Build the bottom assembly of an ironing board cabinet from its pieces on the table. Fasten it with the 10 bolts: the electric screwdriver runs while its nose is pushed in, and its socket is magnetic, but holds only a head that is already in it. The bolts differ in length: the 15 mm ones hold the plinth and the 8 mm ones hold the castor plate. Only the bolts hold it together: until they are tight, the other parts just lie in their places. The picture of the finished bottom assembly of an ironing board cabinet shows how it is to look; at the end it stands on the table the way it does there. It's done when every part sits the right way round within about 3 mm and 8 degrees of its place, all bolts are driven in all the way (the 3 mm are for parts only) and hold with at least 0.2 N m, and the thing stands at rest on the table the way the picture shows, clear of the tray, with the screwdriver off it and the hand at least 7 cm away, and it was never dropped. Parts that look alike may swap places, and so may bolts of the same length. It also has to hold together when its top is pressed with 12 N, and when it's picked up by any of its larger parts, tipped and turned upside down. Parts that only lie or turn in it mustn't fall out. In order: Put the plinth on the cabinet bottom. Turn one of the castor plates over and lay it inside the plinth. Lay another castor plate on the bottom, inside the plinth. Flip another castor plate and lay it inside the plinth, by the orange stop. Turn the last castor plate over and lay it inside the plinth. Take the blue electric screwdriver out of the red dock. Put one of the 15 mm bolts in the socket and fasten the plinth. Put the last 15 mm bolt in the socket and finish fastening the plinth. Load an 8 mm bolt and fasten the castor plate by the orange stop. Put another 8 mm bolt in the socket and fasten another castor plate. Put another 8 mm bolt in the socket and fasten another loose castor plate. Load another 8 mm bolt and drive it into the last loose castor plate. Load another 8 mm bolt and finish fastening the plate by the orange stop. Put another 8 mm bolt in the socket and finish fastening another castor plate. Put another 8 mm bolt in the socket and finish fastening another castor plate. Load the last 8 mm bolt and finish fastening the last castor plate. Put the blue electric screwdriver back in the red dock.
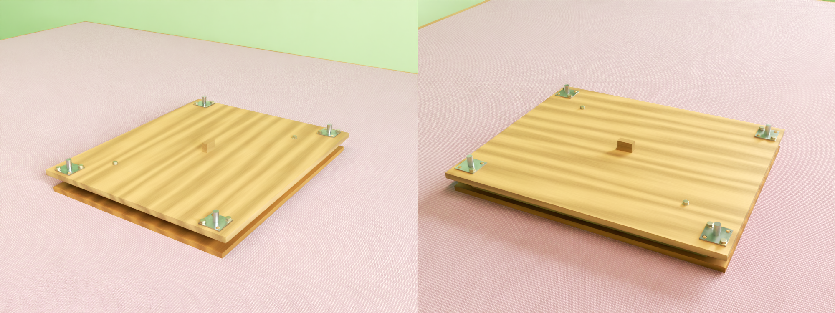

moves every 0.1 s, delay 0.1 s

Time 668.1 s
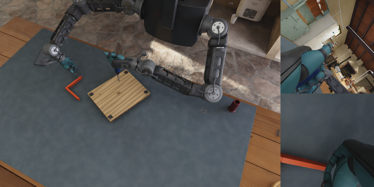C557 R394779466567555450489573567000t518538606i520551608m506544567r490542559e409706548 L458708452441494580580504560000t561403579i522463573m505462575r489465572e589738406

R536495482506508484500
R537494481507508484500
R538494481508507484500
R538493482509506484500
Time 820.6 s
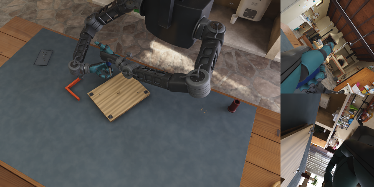C557 R453762451580522445557496582000t517539606i519552608m507544567r490541560e422734541 L450708467479495598598504521000t565404579i522465571m505464572r489467570e560690386

hold
Lm500498494
R500500500
hold
L500499500r500499496
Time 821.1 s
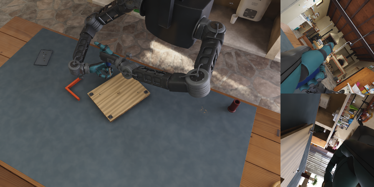C557 R453762451580522445557496582000t517539606i519552608m507544567r490541560e421734541 L449709467479495598598504521000t565404579i522465571m505465572r489467570e560689386

hold
hold
Lr500499496
hold
hold
L500500500500500500500r500499495
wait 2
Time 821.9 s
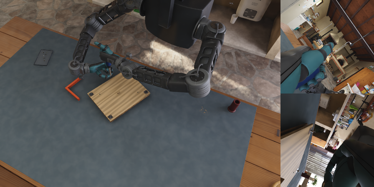C557 R453762451580522445557496582000t517539606i519552608m507544567r490541560e421734541 L450709467479494598598504521000t565404579i522465571m505465572r489467570e560689386

L499499500i500499495m500497494
hold
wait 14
Rt501502500
hold
